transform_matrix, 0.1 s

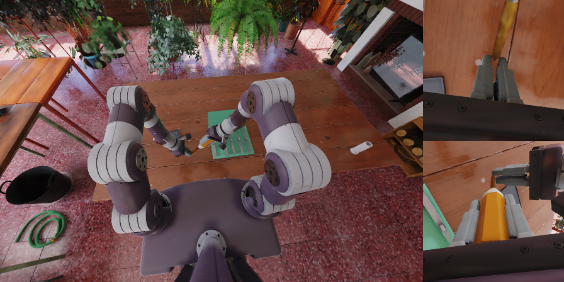R 374 -18 941, 2 64 -77, 0 77 64, 33. L 373 85 840, -1 -42 -91, -100 0 1, 9. Base. Camera 9 -8 1595, 49 -6 -87, -12 -99 0
right matrix: -1.000 0.002 0.016 0.374 0.012 0.767 0.642 -0.018 -0.011 0.642 -0.767 0.941; gripper: 0.033
left matrix: 0.001 -1.000 -0.009 0.373 -0.908 0.003 -0.419 0.085 0.419 0.008 -0.908 0.840; gripper: 0.009
base: 0.000 0.000 0.000

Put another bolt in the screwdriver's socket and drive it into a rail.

right matrix: -1.000 0.001 0.017 0.374 0.011 0.766 0.643 -0.023 -0.012 0.643 -0.766 0.945; gripper: 0.025
left matrix: 0.009 -1.000 -0.006 0.376 -0.908 -0.006 -0.419 0.090 0.419 0.009 -0.908 0.837; gripper: 0.017
